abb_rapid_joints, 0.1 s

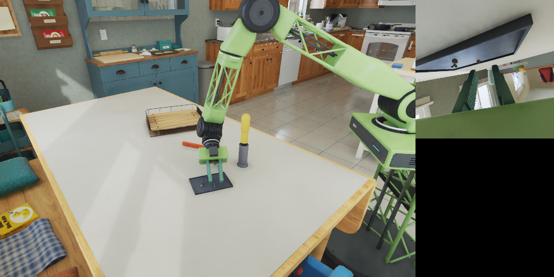R joints -7 59 106 76 62 17, 782 300 27, -20 84 -51, -97 -23 0, 30. Torso joints 643. Base. Camera 725 1042 600, 10 -88 -47, -99 -12 -1
MoveAbsJ [-7.1,58.7,106.3,76.1,62.3,16.9], vmax, fine, tool0;
g_MoveTo 30.3;
Set_torso [642.7];
Set_base [0.0,0.0,0.0];

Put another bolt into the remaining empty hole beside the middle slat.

MoveAbsJ [-7.0,58.9,106.1,76.2,62.7,16.8], vmax, fine, tool0;
g_MoveTo 14.3;
Set_base [-0.1,0.1,0.0];
